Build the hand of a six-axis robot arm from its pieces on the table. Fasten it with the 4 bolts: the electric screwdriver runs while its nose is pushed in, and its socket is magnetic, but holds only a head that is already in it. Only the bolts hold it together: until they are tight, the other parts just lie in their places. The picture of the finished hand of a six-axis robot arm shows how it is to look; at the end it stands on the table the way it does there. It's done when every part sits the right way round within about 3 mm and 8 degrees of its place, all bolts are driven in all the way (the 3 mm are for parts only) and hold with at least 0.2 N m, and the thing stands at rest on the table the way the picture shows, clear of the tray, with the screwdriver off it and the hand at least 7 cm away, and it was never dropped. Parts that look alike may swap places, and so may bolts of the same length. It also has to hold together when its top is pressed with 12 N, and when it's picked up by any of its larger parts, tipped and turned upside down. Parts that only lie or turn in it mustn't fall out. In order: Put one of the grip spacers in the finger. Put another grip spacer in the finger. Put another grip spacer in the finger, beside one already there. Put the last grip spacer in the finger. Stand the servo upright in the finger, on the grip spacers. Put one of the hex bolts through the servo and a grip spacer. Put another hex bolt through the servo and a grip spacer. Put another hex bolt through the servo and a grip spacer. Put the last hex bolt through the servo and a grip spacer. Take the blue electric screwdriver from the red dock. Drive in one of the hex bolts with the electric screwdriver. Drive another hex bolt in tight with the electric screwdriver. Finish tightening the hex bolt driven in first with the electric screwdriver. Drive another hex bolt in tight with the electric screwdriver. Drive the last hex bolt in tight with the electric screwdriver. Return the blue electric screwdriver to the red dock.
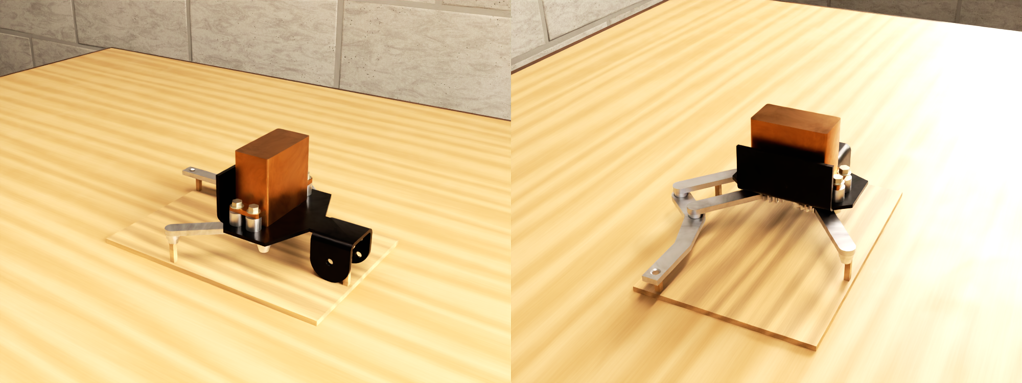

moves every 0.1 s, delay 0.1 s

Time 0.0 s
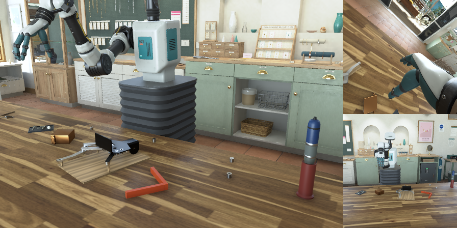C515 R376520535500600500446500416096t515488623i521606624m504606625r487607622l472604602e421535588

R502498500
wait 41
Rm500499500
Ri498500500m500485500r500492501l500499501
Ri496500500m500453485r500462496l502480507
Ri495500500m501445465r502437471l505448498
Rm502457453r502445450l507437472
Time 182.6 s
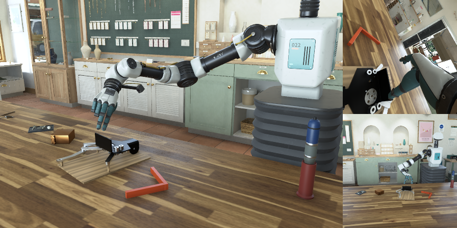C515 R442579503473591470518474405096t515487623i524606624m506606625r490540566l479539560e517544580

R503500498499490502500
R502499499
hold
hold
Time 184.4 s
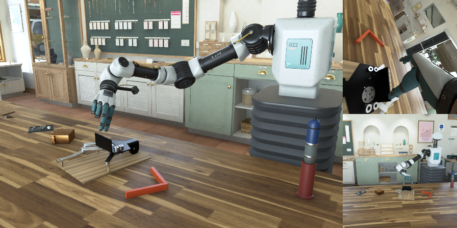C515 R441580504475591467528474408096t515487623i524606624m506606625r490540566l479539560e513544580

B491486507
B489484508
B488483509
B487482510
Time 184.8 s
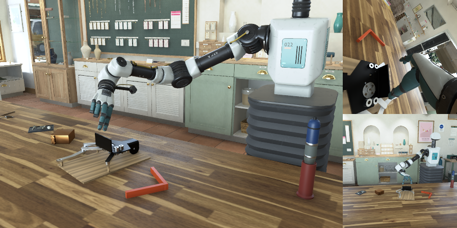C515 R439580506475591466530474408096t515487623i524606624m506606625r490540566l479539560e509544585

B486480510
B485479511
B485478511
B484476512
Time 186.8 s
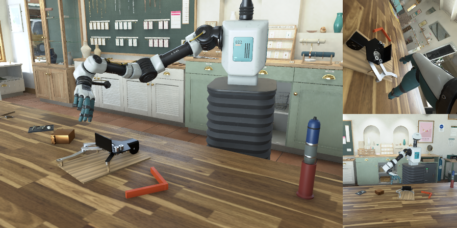C515 R415580531484591461550474417096t515487623i524606624m506606625r490540566l479539560e466544623

B473460520
B473460520
B472459521
B472459521
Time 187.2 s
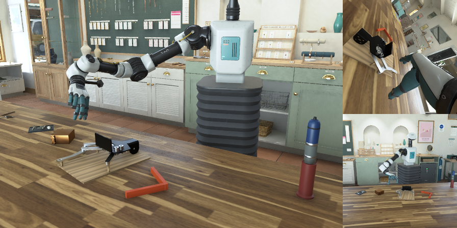C515 R408580537486591460555474421096t515487623i524606624m506606625r490540566l479539560e453544632

B472459521
B472459521
B472459521
B472459521
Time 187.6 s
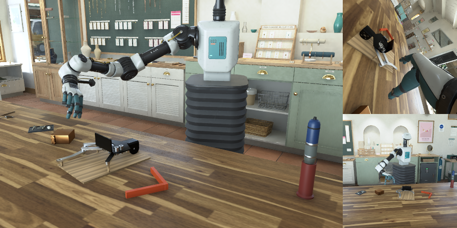C515 R401580542488591460560474424096t515487623i524606624m506606625r490540566l479539560e439544640

B472458521
B472459521
B472459521
B473459521
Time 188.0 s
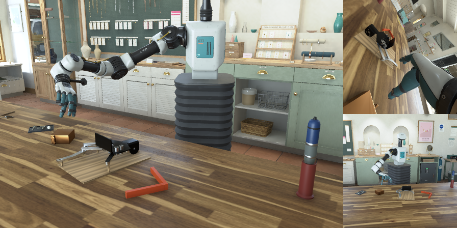C515 R392580547491591459564474428096t515487623i524606624m506606625r490540566l479539560e425544647

B473459521
B473460520
B472460520
B473461520
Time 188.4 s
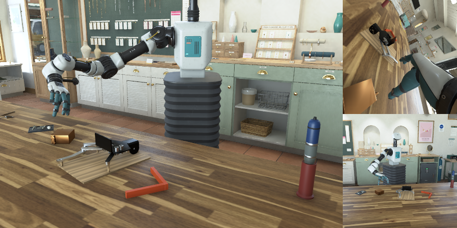C515 R384580551493591459569474432096t515487623i524606624m506606625r490540566l479539560e410544653

B474461520
B475462519
B474463519
R501498501 B475464519
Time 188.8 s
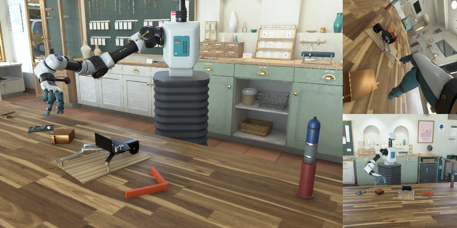C515 R376580555496591458572474436096t515487623i524606624m506606625r490540566l479539560e397544658

B475464519
B476465518
B477466517
B478467517
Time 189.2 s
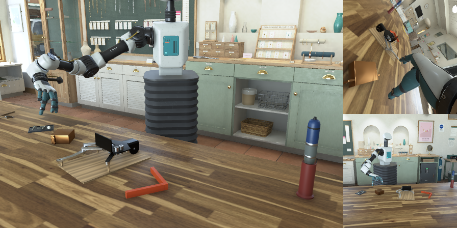C515 R369580558498591458576474440096t515487623i524606624m506606625r490540566l479539560e384544662

B478468517
B478469516
B480470515
B480471515
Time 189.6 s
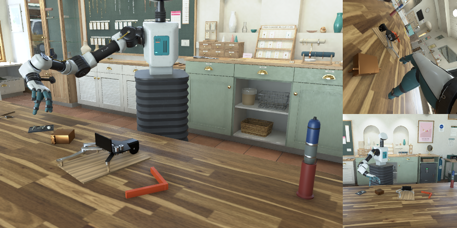C515 R362580560500591458579474444096t515487623i524606624m506606625r490540566l479539560e372544665

B481472514
B482474513
B483475513
B484476512
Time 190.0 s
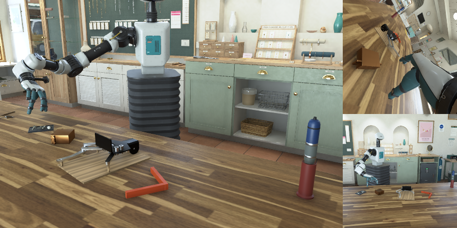C515 R356580562502591458581474447096t515487623i524606624m506606625r490540566l479539560e362544667

B485478512
B486479511
B486480510
B487482509
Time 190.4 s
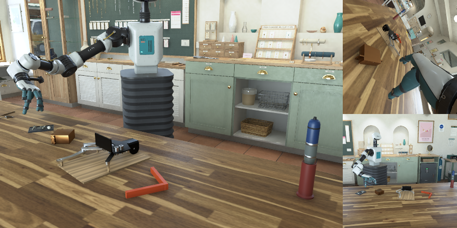C515 R351580562503591458583474450096t515487623i524606624m506606625r490540566l479539560e354544668

B488484508
B490485508
B491487507
B492488506
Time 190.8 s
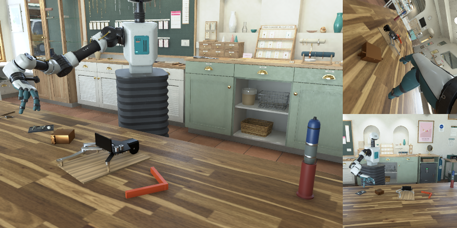C515 R347580563504591458584474452096t515487623i524606624m506606625r490540566l479539560e348544668

B493490505
B494491505
B495493504
B496494503
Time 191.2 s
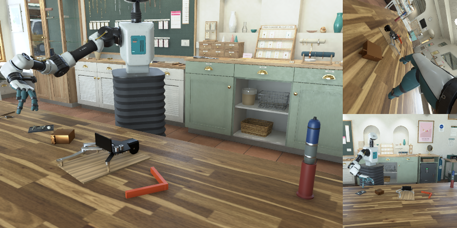C515 R345580564505591458584474453096t515487623i524606624m506606625r490540566l479539560e344544669

B497496502
hold
B499499500
hold
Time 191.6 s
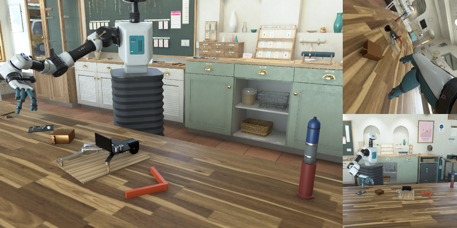C515 R344580564505591458585474454096t515487623i524606624m506606625r490540566l479539560e343544669

hold
hold
hold
hold
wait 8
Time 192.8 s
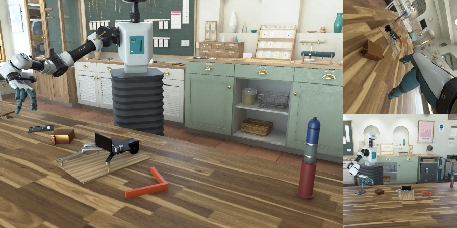C515 R344580564505591458585474454096t515487623i524606624m506606625r490540566l479539560e343544669

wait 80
R503498502500501501500
R508499502500504502500
R515500502500509504500
R523501501500513506500
R529502501500515508500
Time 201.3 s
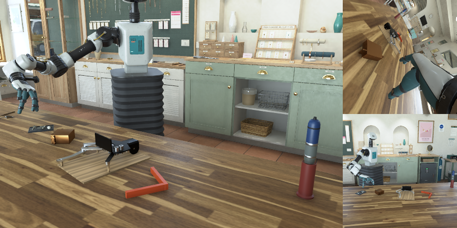C515 R348581564497591459581478446096t515487623i524606624m506606625r490540566l479539560e342548674

R532502501500516508500
R532502502499517508500
R532502502499518509500
R532503501499518509500
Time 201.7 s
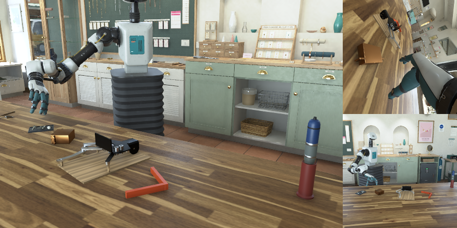C515 R360582565478589461568486428096t515487623i524606624m506606625r490540566l479539560e353562676

R532502500500518509500
R531503500500518509500
R530503500500518509500
R529504501500518510500
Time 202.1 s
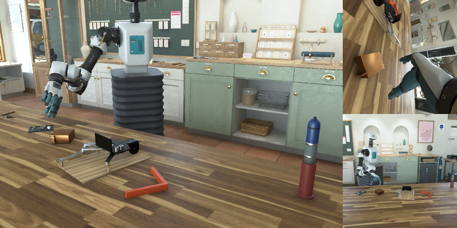C515 R372584565458585469549492413096t515487623i524606624m506606625r490540566l479539560e378575672

R530504500501518510500
R531503500501517509500
R532502500501517509500
R531502500500517510500
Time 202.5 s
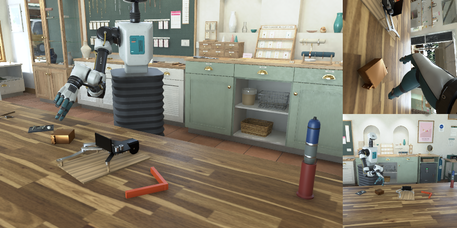C515 R384586565442580483526498403096t515487623i524606624m506606625r490540566l479539560e404577668

R529501499500516509500
R525501499500514508500
R518500500500510506500
R512499501500506504500
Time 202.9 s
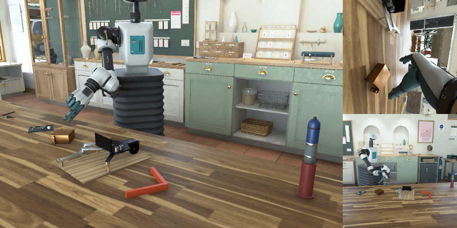C515 R395587565431572497504499400096t515487623i524606624m506606625r490540566l479539560e419573665

R505498501500503502500
hold
hold
R501498501
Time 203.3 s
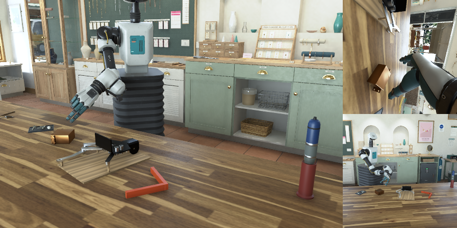C515 R397587565429570500500500400096t515487623i524606624m506606625r490540566l479539560e421572664

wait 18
R500500501
R497508502
R494517502
R493525502
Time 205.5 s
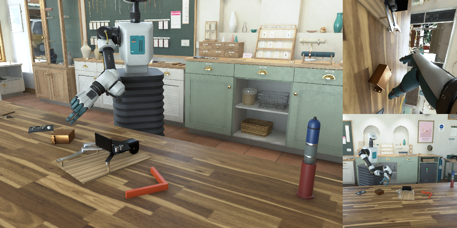C515 R395591565429570500500500400096t515487623i524606624m506606625r490540566l479539560e419573665

R492527501
R491524501
R490518501
R489515502
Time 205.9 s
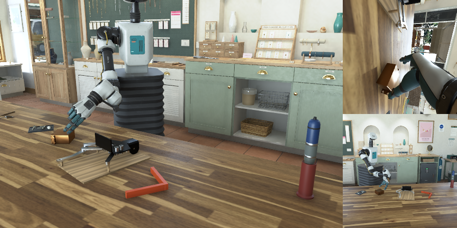C515 R391601565429570500500500400096t515487623i524606624m506606625r490540566l479539560e416575667

R488513502
R488512501
R489511500
R490510500
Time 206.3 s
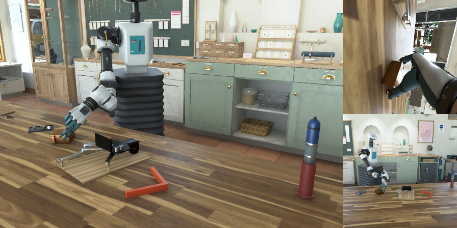C515 R386607565429570500500500400096t515487623i524606624m506606625r490540566l479539560e412576668

R491509501
hold
R499501502t500501500
hold
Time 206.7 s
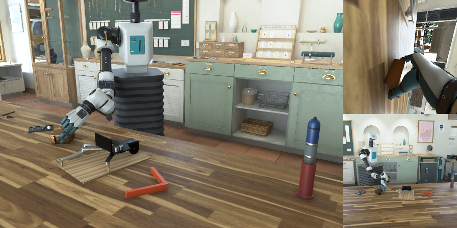C515 R384610565429570500500499400096t515487623i524607624m506606625r490540566l479539560e410577668

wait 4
Ri500498501
hold
hold
Ri501498501
hold
hold
Ri500497501
Rt500504501m500496500
Rt500511501i500499500m500494500
Rm500494500
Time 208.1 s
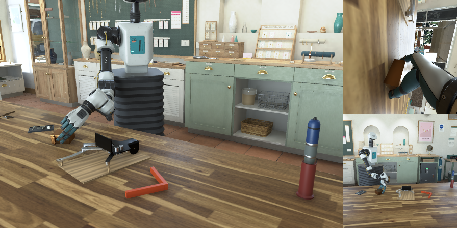C515 R384610565429570499500499400096t515492624i524606624m506603625r490540566l479539560e410577668

Rt500502501m500494501
Rm500494500
Rm500494500
Rm500495500
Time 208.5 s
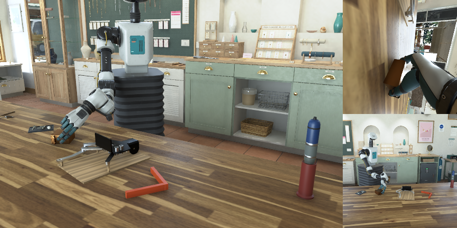C515 R384610565429570500500499400093t515492624i524606624m506595625r490540566l479539560e410577668

Rm500495500
Rm500495500
Ri500498501m501500500
Rt500517503i500491503m500493500r500500499l500500499
Rt501532502i499484504m500486499r500500497l500500497
Rt502542500i499479504m500480497l501500497
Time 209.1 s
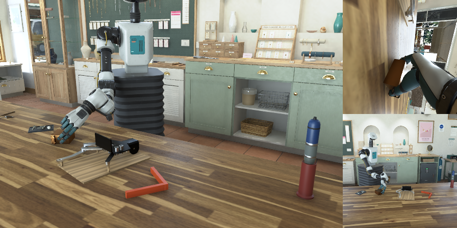C515 R384610565429570500500499400086t515497625i524604625m506592625r490540565l479539559e410577668

Rt502538499i499479504m500480497r500500497
Ri499483503m500478497r500500497l501501497
Ri499486503
R499500502500500500500r500500497
Rm499479497r500500497l500500498
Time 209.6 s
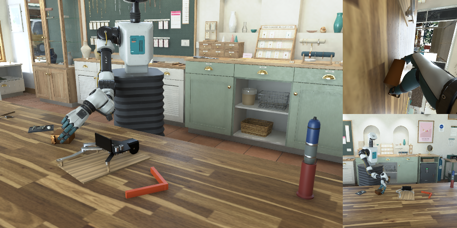C515 R384610565429570500500499400083t515499625i523602626m506591625r490540560l479540555e410577668

R499500502m499480497l500500498
Ri499481503r500501497l500500498
Rl500501498
Ri500484503
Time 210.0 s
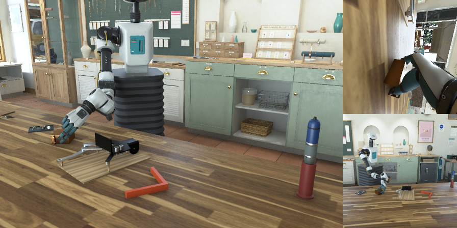C515 R384610565429571499500499400080t515499625i523596627m506591625r491541557l479540552e410577668

Rt502537499i500490502m500479497r499501499
R499498502l499501499
R497493502t502536499i500487502r499502499
R495488501500501498500
R495485501500503493500i499488502
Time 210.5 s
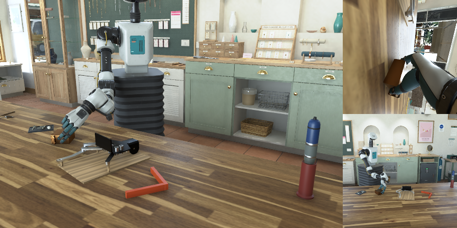C515 R383609565429571500500500400080t516499625i524597627m507591625r490542556l478542551e409577668

R497484500499504489500t499537499i499490502l501500500
R499482499498505486500
R499483499498506484500t497537499i500490502
R497485500498506484500i500488502
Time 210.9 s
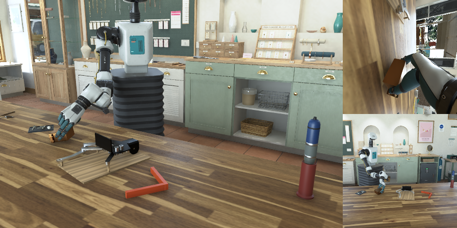C515 R382605565443582503494499400081t517499625i523598626m507591625r490543556l478542551e406575666

R497488501498505484500
R497489501498505483500
R498489501498506483500i500490502
R498490502497506484500
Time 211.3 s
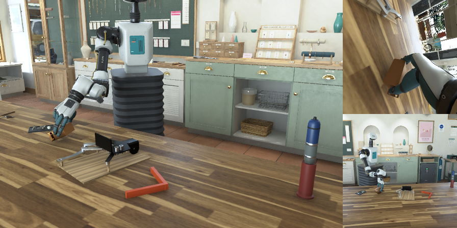C515 R381602565465594505485500401080t516499625i524596627m507591625r490543556l478542551e399574664

R497491502497506484500
R497492502497506483500
R497491501496506483500
R497492502496505484500
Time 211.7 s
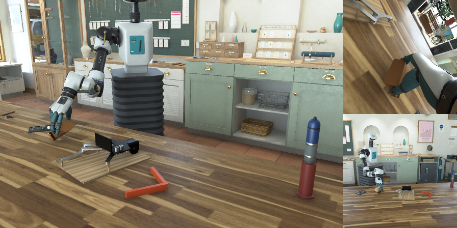C515 R381601565489599503477500403081t515499625i524598626m507591625r490543556l478542551e391574665

R497493502495505484500
R497494502495506484500t500536499m499479497
R497495502495506484500
R497495503494506484500t501536499
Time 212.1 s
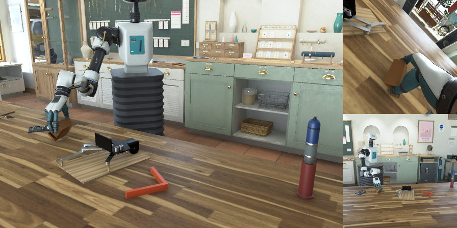C515 R380600565513599496469500405081t514499625i524598626m506591625r490543556l478542551e381574669

R497496503494505484500
R497497503494505484500t502536499
R497497503493506484500
R497498503493506485500t503536499
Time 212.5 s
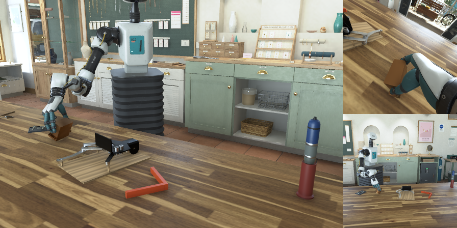C515 R380600565535593486461500408081t513499625i524598626m506592625r490543556l478542551e371574675

R497499503493506485500
R497499503493506485500i499489502
R497501504493505485500
R498503503493505487500t504536499
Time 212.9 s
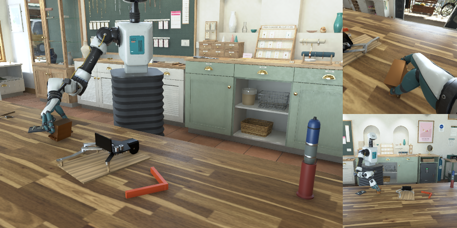C515 R379600566552581473453501412081t513499625i524598627m505592625r490543556l478542551e364573682

R498505503494504490500
R500505502496502494500i500490502
R500504501498501497500
R501503500
